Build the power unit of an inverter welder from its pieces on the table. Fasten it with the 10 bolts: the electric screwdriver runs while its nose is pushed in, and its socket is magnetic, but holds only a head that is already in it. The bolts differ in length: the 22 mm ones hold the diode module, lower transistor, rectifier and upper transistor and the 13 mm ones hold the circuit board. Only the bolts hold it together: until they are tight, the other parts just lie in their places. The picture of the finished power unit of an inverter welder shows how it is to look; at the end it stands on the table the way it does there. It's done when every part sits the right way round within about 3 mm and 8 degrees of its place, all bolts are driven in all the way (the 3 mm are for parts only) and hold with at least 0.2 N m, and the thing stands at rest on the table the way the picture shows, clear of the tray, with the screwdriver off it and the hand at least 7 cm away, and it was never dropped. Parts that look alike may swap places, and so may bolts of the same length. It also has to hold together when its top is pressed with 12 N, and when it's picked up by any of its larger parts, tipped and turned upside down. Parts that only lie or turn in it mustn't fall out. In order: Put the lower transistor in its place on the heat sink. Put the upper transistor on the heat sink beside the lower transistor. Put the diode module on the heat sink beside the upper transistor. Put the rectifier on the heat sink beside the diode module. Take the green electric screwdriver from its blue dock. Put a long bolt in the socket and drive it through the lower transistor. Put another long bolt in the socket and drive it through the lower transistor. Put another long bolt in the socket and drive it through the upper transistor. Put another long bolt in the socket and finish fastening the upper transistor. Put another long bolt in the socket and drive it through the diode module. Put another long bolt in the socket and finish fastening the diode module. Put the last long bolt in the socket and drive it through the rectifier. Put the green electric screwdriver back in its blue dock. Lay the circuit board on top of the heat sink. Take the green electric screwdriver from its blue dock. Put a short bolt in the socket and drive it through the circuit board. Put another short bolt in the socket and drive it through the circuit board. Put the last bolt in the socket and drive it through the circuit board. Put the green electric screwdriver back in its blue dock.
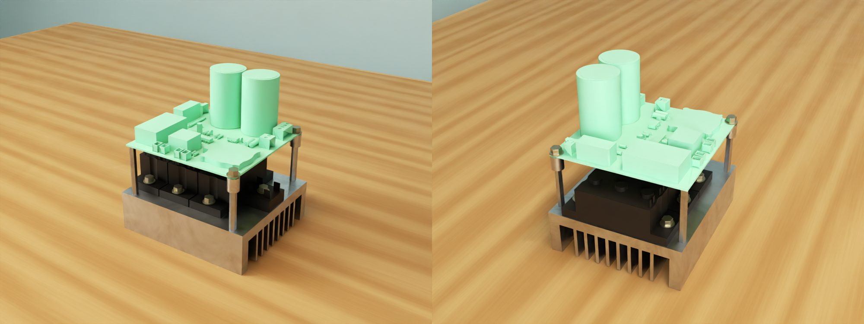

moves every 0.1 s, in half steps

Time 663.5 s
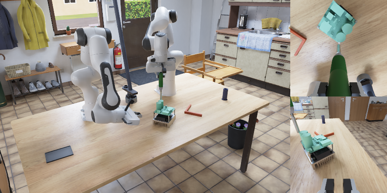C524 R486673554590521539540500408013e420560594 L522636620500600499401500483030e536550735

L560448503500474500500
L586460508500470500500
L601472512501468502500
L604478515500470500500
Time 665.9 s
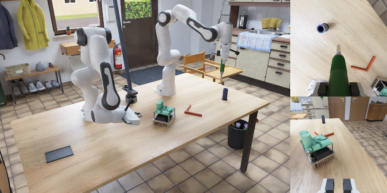C524 R486673554590521539540500408013e420560594 L645630669500600500481500402030e546549731

L577530567499472498500
L568540564499472498500
L546546545502474499500
L526548525502482499500
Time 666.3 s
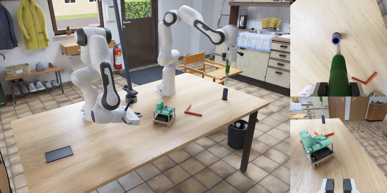C524 R486673554590521539540500408013e420560594 L659637681501600499499499400030e554549727

L509540508502490499500
L501528502
L499512498499500498500
L499504498
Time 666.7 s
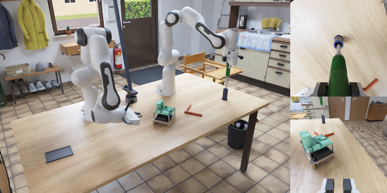C524 R486673554590521539540500408013e420560594 L661645684501600500506500400030e557550726

hold
hold
hold
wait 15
L500504500
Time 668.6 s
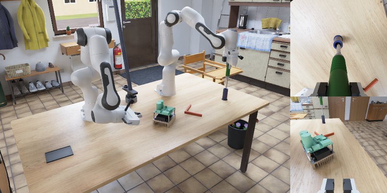C524 R486673554590521539540500408013e420560594 L661645683502600500506500400030e557550726

L500512503
L500520503
L500524503
L500530500
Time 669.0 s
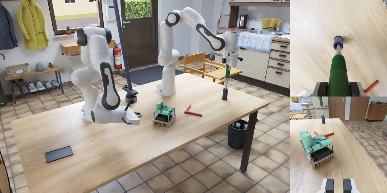C524 R486673554590521539540500408013e420560594 L661649684502600500506500400030e558550725

L500536500
L500542500
L500546500
L500542500
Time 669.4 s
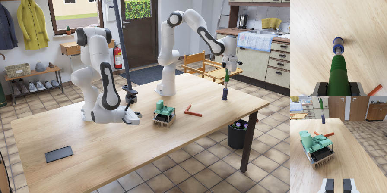C524 R486673554590521539540500408013e420560594 L661657684502600500506500400030e562551722

L500536500
L500526500
L498520501
L498516501
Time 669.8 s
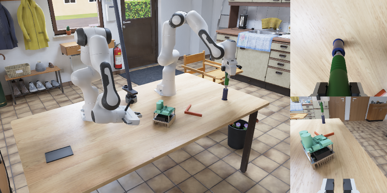C524 R486673554590521539540500408013e420560594 L661665684502600500506500400030e566552719

L500518500
L499516498
L499512498
L500506500
